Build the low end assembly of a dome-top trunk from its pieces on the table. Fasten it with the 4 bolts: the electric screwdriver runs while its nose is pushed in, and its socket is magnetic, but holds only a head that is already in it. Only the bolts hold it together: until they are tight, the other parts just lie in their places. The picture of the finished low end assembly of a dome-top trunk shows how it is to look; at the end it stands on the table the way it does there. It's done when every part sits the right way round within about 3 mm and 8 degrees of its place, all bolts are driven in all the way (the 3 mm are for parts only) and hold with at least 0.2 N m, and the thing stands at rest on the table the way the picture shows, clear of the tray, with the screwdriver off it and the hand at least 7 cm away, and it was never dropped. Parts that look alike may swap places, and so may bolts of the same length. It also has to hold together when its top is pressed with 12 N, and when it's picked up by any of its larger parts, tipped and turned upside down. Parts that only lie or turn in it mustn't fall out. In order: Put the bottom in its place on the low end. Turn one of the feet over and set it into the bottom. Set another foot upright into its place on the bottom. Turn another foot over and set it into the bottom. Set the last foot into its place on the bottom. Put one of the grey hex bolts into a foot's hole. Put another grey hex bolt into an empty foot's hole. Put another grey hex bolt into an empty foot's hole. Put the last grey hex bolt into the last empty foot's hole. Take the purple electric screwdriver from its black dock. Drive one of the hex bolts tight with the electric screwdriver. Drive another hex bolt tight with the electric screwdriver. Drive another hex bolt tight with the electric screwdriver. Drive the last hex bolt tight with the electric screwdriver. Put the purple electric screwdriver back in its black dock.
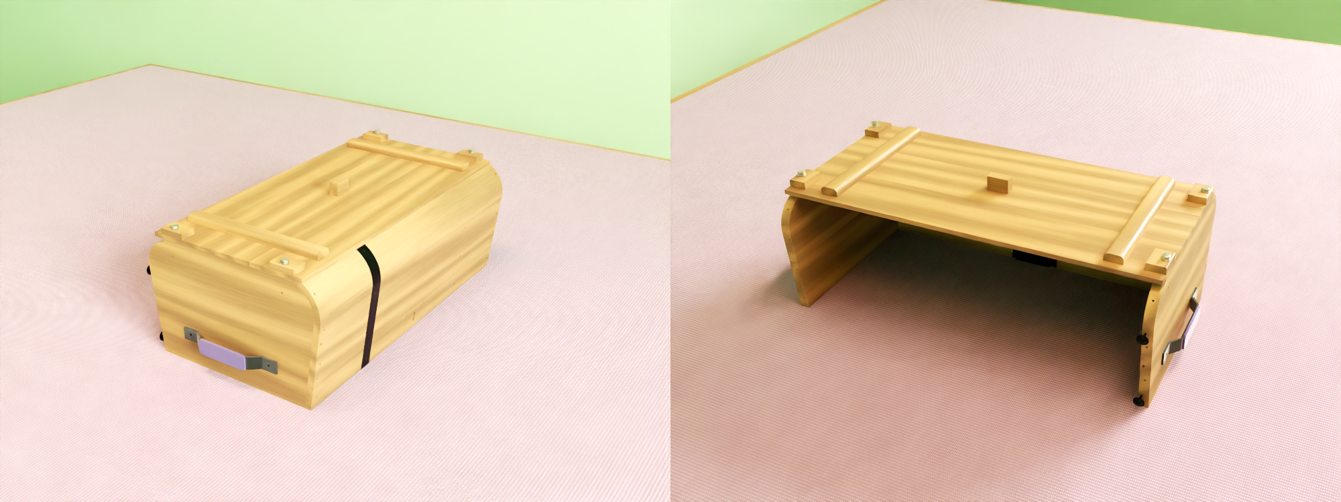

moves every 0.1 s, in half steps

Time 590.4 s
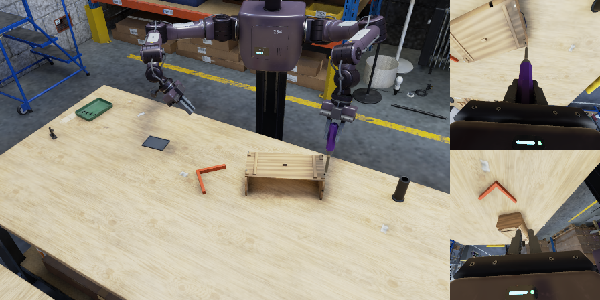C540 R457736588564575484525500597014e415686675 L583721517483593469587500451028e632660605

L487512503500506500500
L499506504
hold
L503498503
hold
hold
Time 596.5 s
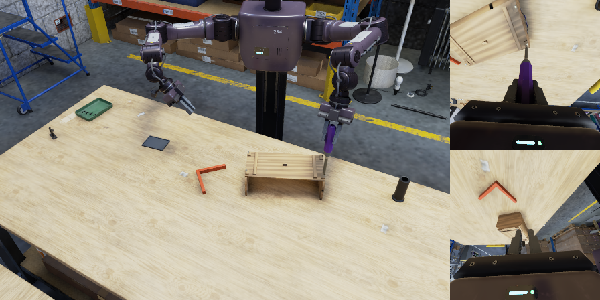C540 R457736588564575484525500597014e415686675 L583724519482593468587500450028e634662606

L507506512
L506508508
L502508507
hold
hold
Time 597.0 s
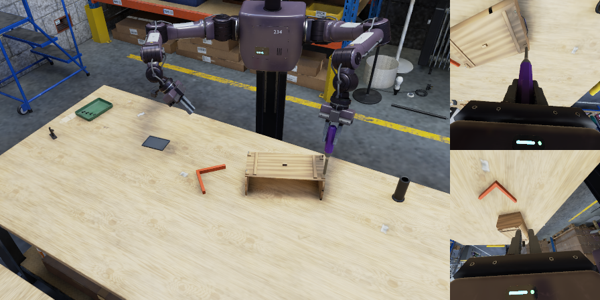C540 R457736588563575484525500597014e415686675 L583726521482593468587500450028e637663607

hold
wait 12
L504498501
L504502501
L501504502
L501504502
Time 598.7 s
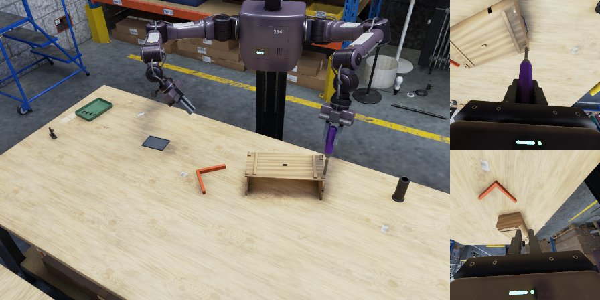C540 R457736588563575484525500597014e415686675 L584727521482593468586500450028e637664607

L501502502
L503502505
L503504505
L501508502
L501510502500500500500
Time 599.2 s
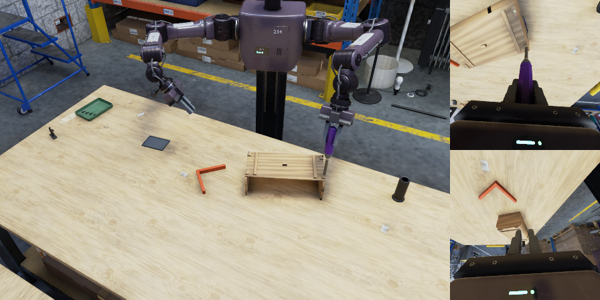C540 R457736589563575483525500597014e415686675 L584728521481593468587500450028e637664607

hold
L501508502
hold
L500508500
L500510500
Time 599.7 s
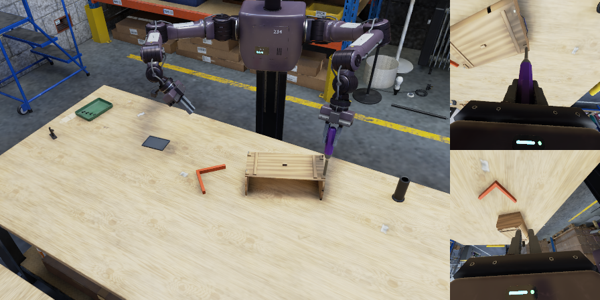C540 R457736588564575483525500597014e415686675 L583728521482593468587500450028e637664606

hold
hold
hold
L502508501
hold
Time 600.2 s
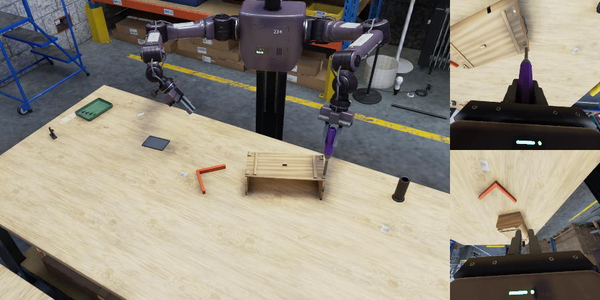C540 R457736588564575483525500597014e415686675 L583728521482593468587500450028e636664606

hold
L501510502
hold
L502508501
hold
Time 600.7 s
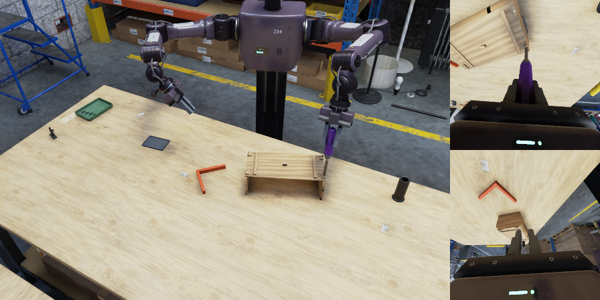C540 R457736588564575483525500597014e415686675 L583729521482593468587500450028e637665606

hold
L502508501
L502510501
L501510502
hold
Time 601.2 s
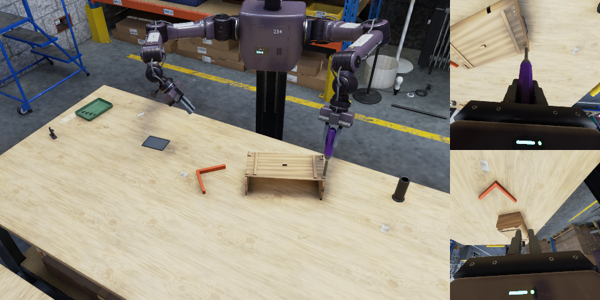C540 R457736588564575483525500597014e415686675 L583729521482593468587500450028e637665606

L501510502
hold
L500508500
L502508501
hold
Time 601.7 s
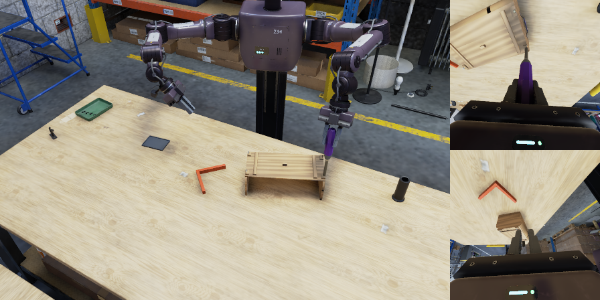C540 R457736588563575483525500597014e415686675 L583729521482593468587500450028e636665606

hold
hold
hold
hold
L501510502
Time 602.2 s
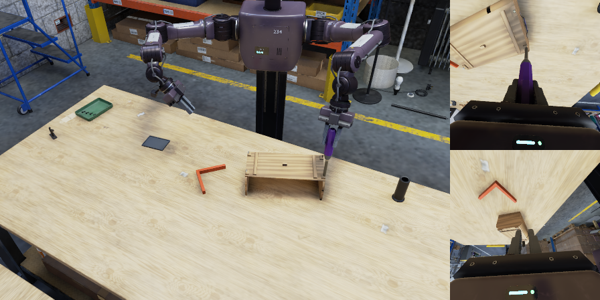C540 R457736588564575483525500597014e415686675 L583729521482593468587500450028e637665606

hold
hold
hold
hold
L501510502
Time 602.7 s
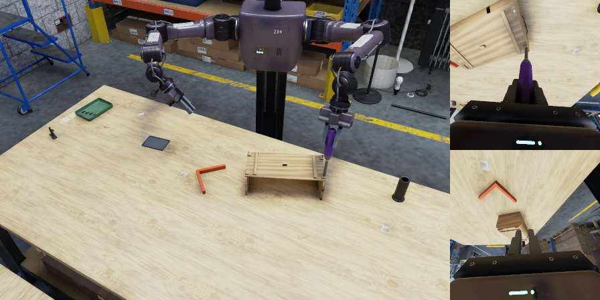C540 R457736588564575483525500597014e415686675 L583730521482593468587500450028e637665606

hold
hold
hold
L502510501
hold
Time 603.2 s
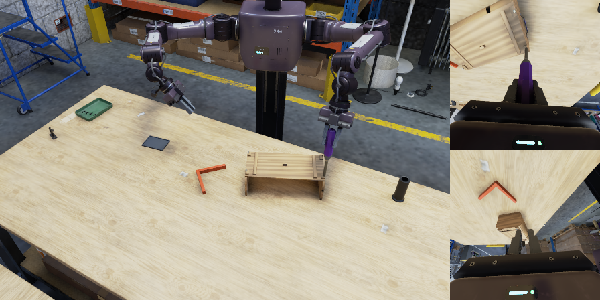C540 R457736588564575483525500597014e415686675 L583730521482593468587500450028e637665606

hold
hold
hold
hold
L501510502
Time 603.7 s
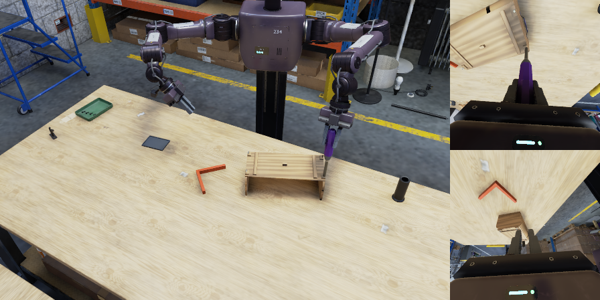C540 R457736588564575483525500597014e415686675 L584730521482593468587500451028e637665606

L501510502
L501510502
hold
hold
hold
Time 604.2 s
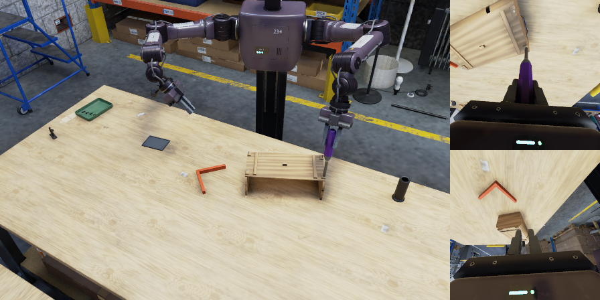C540 R457736589564575483525500597014e415686675 L584730521482593468587500450028e637665606

hold
hold
hold
hold
hold
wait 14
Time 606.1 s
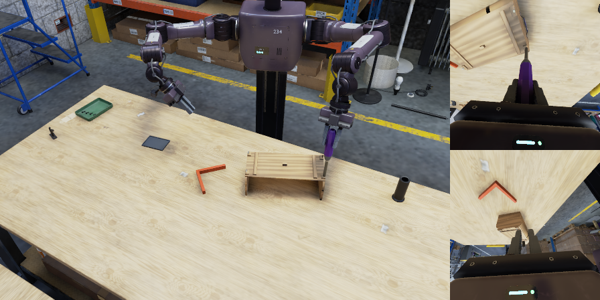C540 R457736588564575483525500597014e415686675 L584730521482593468587500450028e637665606

hold
hold
L502502501
L502498501
L501500502
hold
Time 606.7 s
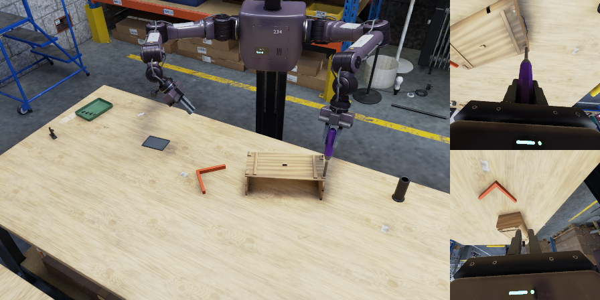C540 R457736588564575483525500597014e415686675 L584729520482593468587500450028e637665606

L503502503
hold
hold
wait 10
L501506502
L501512502
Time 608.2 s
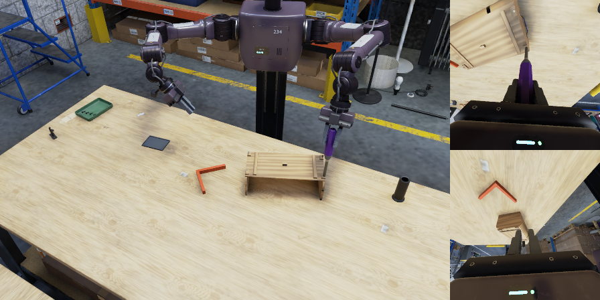C540 R457736588563575483525500597014e415686675 L584729521481593468587500450028e637665606

L502518501
hold
L501512502
hold
hold
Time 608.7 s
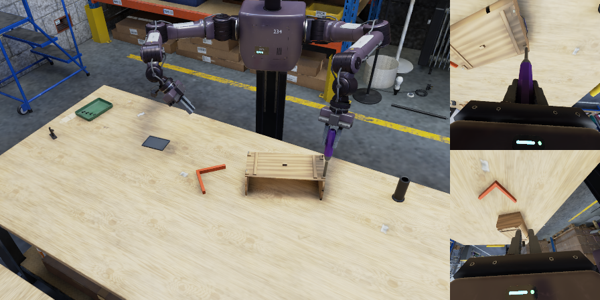C540 R457736589564575483525500597014e415686675 L584730521481593468587500450028e637666606

hold
hold
hold
hold
hold
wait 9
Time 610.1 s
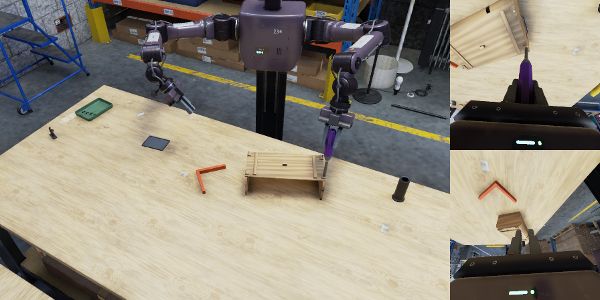C540 R457736589564575483525500597014e415686675 L584730521481593468587500450028e637666606

L500504506496500499500
L500498515490500499500e517496513
L499500529480502497500
L497504545472502495500
L493504550468500496500
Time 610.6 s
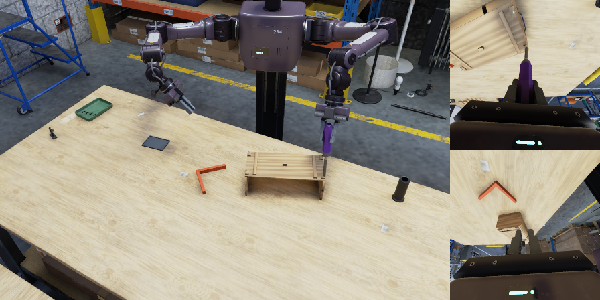C540 R457736588564575483525500597014e415686675 L582729528484586451586488451028e646666612

L494508548468500496500
L490510545470500494500
L491512541474500495500
L494512540478502496500
L497510536482502497500
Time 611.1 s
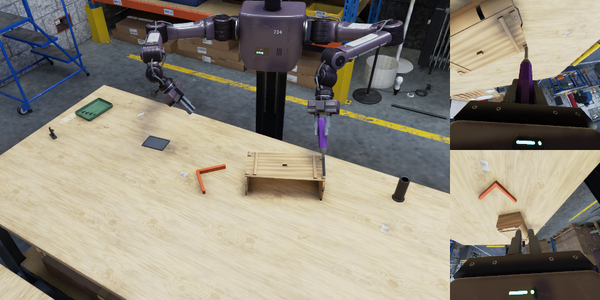C540 R457736588564575484525500597014e415686675 L580732539488569429586471457028e655671620

L498500522490500499500
L502490509
L501488502
hold
hold
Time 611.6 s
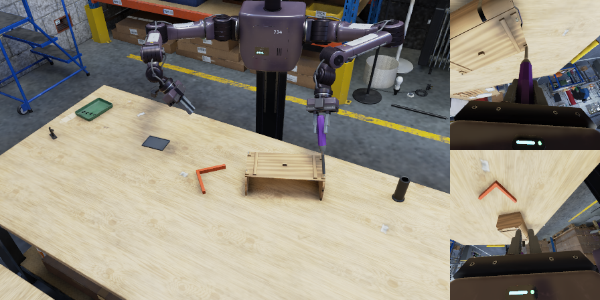C540 R457736588563575484525500597014e415686675 L580732541488568428586470458028e657672621

hold
L501496502
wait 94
L501496502
L501492502
L501486502502504499500
L501482504511512499500
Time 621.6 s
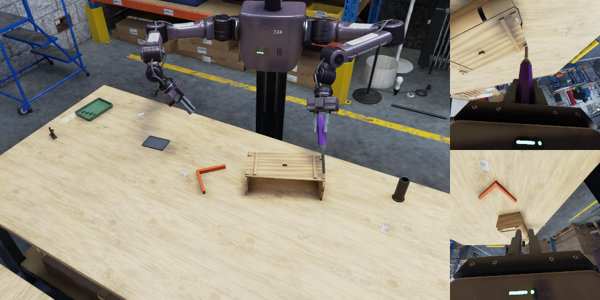C540 R457736588563575484525500597014e415686675 L580730541488569428585470457028e657672621

L502478509519520499500e504488509
L505474514530530497500
L508472517536538497500
L515470521538540496500
L519472522536538497500
